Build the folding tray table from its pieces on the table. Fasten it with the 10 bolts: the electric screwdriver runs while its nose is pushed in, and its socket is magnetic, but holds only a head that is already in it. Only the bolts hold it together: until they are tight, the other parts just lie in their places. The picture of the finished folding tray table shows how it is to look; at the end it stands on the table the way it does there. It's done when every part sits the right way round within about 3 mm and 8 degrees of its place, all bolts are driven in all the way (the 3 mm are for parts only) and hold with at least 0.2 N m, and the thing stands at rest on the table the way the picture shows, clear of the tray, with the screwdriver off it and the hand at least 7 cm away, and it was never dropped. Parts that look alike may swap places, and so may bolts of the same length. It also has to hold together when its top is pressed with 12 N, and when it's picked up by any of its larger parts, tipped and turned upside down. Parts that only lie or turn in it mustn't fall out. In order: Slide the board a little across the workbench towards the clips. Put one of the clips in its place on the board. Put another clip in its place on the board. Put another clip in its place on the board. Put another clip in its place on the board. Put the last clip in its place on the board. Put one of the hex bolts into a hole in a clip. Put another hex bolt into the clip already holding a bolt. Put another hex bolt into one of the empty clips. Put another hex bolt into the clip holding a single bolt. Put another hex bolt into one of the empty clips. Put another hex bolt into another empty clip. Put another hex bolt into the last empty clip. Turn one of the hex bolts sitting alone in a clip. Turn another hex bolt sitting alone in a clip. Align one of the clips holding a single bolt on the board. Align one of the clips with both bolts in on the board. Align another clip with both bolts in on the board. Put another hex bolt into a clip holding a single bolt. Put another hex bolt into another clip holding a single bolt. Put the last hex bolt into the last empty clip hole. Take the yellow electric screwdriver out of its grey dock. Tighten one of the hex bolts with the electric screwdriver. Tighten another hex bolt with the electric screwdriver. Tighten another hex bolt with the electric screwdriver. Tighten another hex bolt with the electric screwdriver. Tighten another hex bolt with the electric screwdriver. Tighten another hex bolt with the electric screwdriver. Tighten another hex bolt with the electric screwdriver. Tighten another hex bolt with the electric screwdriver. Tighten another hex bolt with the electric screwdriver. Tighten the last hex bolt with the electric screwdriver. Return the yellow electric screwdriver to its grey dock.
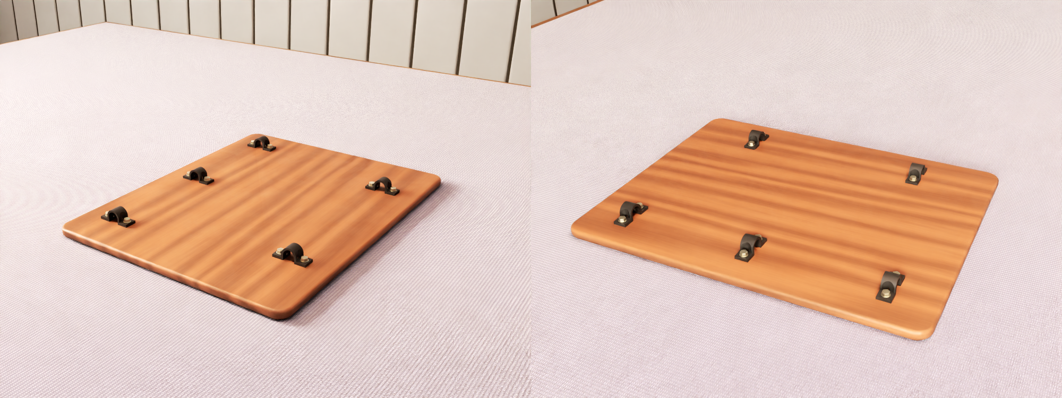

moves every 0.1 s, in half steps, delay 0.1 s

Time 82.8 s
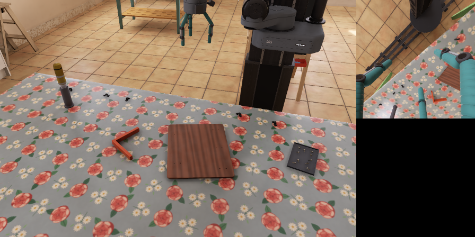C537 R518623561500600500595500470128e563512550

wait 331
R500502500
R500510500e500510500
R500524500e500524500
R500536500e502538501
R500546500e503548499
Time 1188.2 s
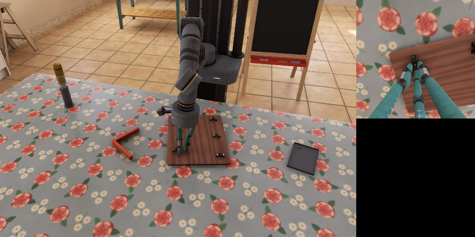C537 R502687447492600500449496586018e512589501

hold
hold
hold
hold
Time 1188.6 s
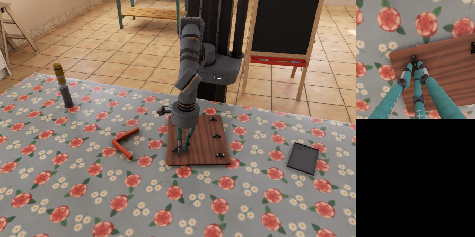C537 R502687447492600500449496586018e512589501

hold
hold
hold
hold
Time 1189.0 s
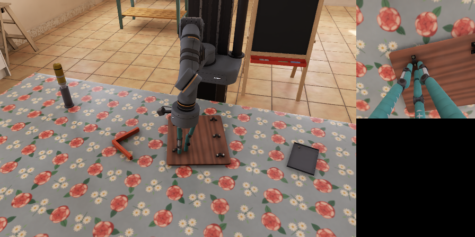C537 R502687447492600500449496586018e512589501

hold
hold
hold
hold
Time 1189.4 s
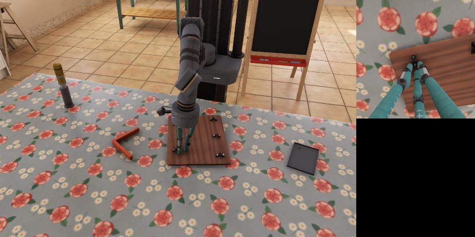C537 R502687447492600500449496586018e512589501

hold
hold
hold
hold
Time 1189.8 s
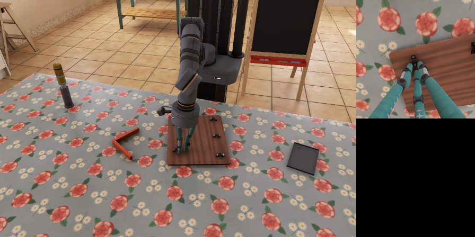C537 R502687447492600500449496586018e512589501

hold
hold
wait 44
R500492500
R500478500e500478500
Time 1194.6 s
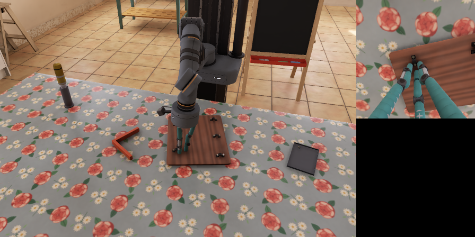C537 R502687447492600500449496586018e512589501

R500466500e499462497
R500464500e499460497
R500478500
R500492500
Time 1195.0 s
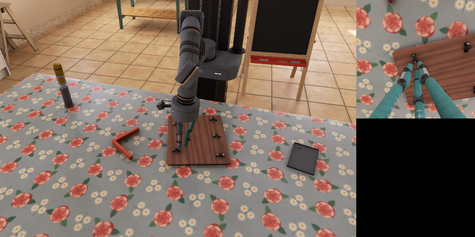C537 R502680447492600500449496586018e512582501

hold
hold
hold
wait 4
R500496500
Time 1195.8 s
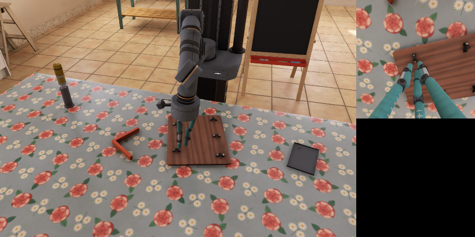C537 R502680447492600500449496586018e512582501

R500492500
R500488500
R497490501
R497492501
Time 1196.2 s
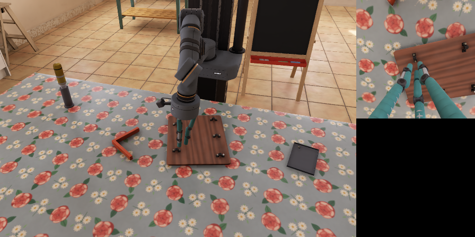C537 R502678447492600500449496586018e512582502

hold
hold
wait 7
B500503500
B500513500
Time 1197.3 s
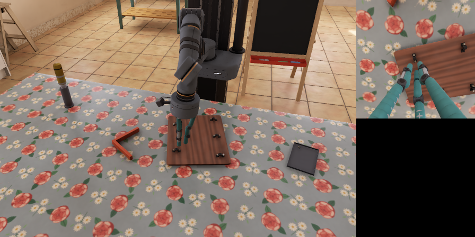C537 R502677447492600500449496586018e512581502

B500527500
B500540500
B500550500
B500558500
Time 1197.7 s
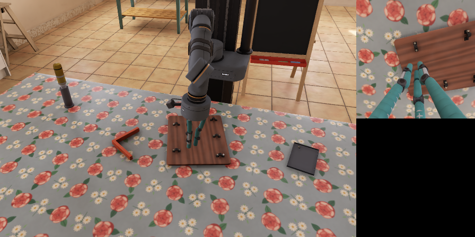C537 R517677443492600500449497586018e527581497

B500562500
B500562500
B500559500
B500553500
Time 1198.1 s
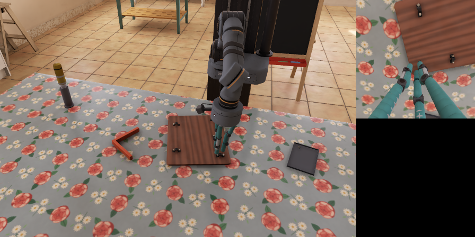C537 R546677433492600500449496586018e552581489

B500543501
B500531501
B500518500
hold
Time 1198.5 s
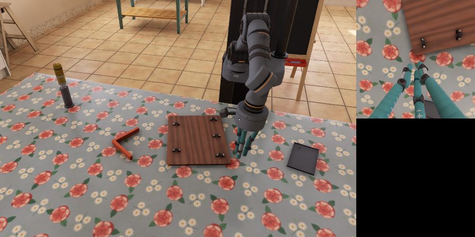C537 R557677430492600500449496586018e567581484

hold
hold
hold
hold
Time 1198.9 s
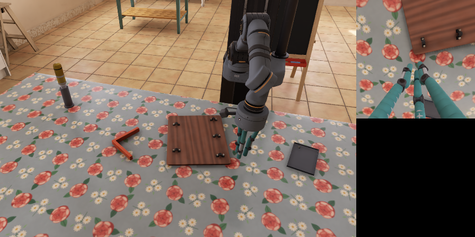C537 R556677430492600500449496586018e566581485

hold
hold
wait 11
R504500501500504500496
R510502503498516499500
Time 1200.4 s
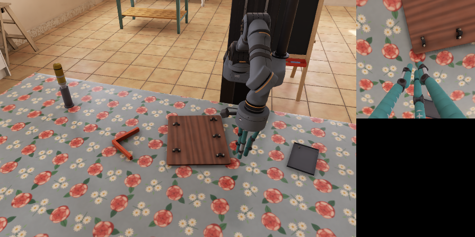C537 R557677430492600500450496587018e566581485

R519504506498530499500
R526502510498542499500
R534502511496554499500
R538502512496564499500
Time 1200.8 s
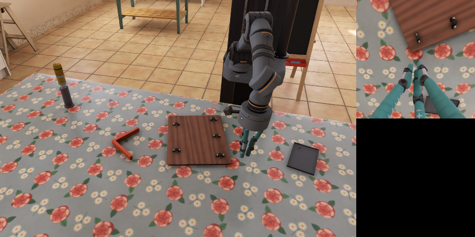C537 R562678432493600499478499598014e570579486

R542504513496568499500
R544502512496570499500
R544502514496572499500
R542502513496572499500
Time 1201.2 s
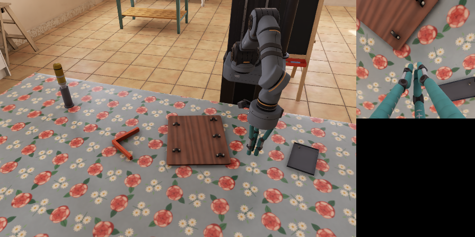C537 R571678435493600500530502595014e575577487

R542502513497572497500
R541504511497572497500
R541504511496572499500
R542506513496572499500
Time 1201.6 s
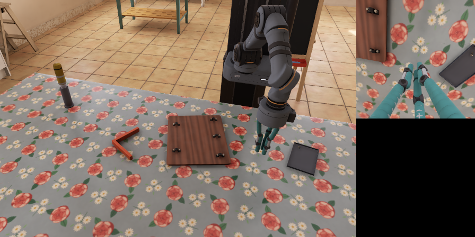C537 R579679437495600500570504571014e581575488

R541504515496572499500
R541502515499572497500
R541502515499572497500
R541504517499572497500
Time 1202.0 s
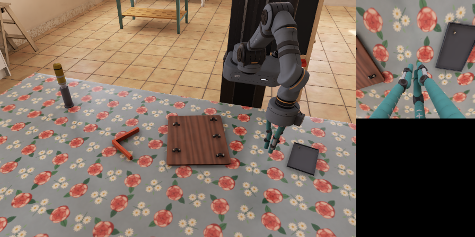C537 R589680441496600500598504518014e587574489

R541504517498572499500
R541504515498572499500
R544504514498572499500
R544504514498572499500
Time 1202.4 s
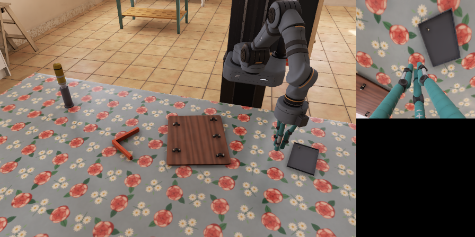C537 R598681444497600500594503465014e593573491

R544504514499572497500
R546502513499572497500
R544504512498572499500
R544506512498572499500
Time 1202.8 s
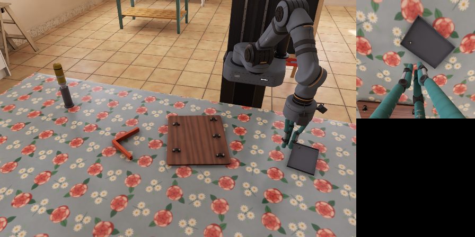C537 R607682446498600500567501426014e600572493

R542506513498570499500
R542502513499568497500
R538498514501564498500
R530498512500552500500
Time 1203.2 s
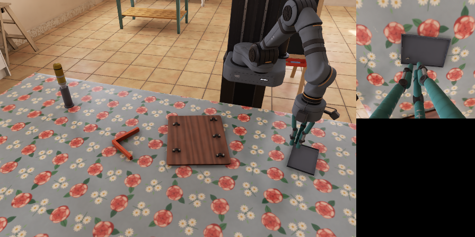C537 R616682449499600500521500402014e606572494

R522500509500538500500
R517502507500530500500
R510502503500520500500
R504500501500508500500
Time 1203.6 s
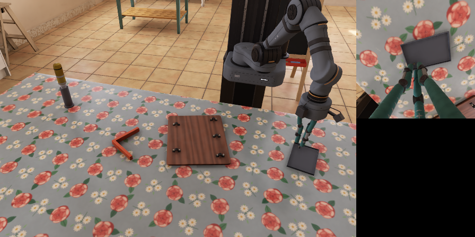C537 R621683451499600500492500400014e609572495

hold
R500500500
hold
hold
hold
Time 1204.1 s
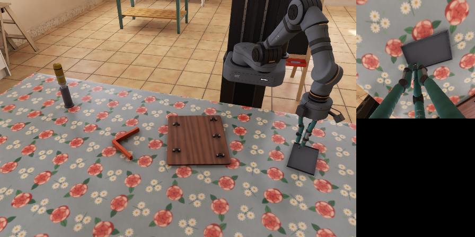C537 R621683451499600500492500400014e609572496

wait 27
R499512497500498500500
R498532493503494499500
R499542491503490499500
R500530494
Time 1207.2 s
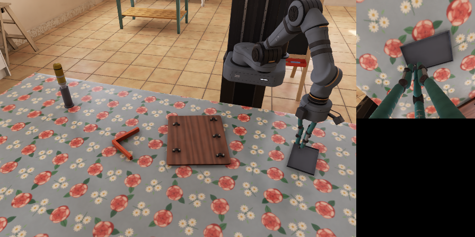C537 R621687450500600501495501400014e610575492

R501512498
hold
hold
hold
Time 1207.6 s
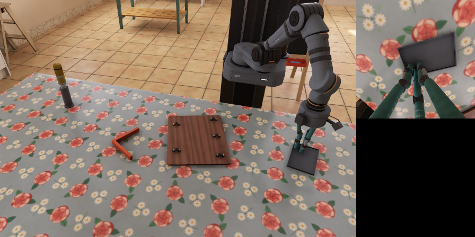C537 R621690450500600501497501400014e610576491

hold
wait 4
R500500500500500500493
hold
hold
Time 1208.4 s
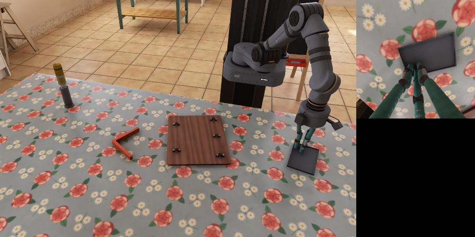C537 R621690450500600501497501400010e610575491

hold
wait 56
R500496500
R500486500
R500472500
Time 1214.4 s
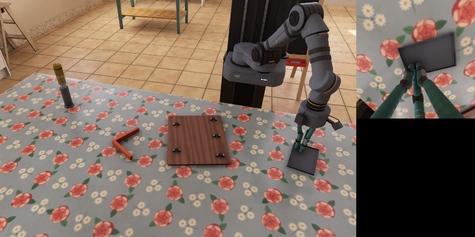C537 R621688450500600501497501400009e610575491

R499458502
R499448502
R501456503
R501472503
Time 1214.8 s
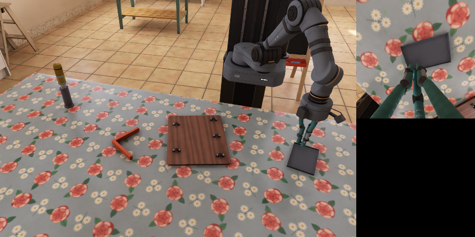C537 R620680450500600500496500400009e608571496

hold
R500498500
hold
hold
